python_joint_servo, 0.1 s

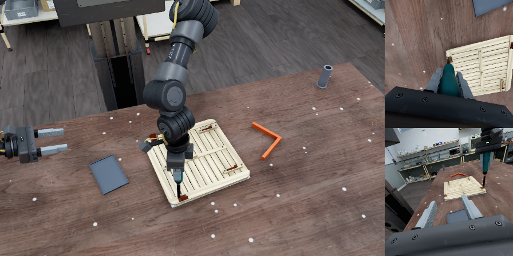R joints 52 59 -90 87 -24 55 -150, 431 -253 217, -8 97 -22, 100 9 1, 59. L joints 88 -10 -133 43 -56 28 -139, 639 60 192, 0 0 -100, -93 36 0, 34. Torso joints 874. Base. Camera 1189 -86 1007, -63 22 -74, 32 95 1
right.servo_j([0.905, 1.030, -1.570, 1.516, -0.417, 0.968, -2.609])
right.gripper.move(0.059)
left.servo_j([1.541, -0.168, -2.321, 0.757, -0.986, 0.493, -2.424])
left.gripper.move(0.034)
torso.move(0.874)
base.move(0.000, 0.000, 0.000)

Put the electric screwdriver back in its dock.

right.servo_j([0.904, 1.032, -1.569, 1.518, -0.416, 0.966, -2.609])
left.servo_j([1.618, -0.094, -2.229, 0.965, -1.026, 0.401, -2.355])
left.gripper.move(0.000)
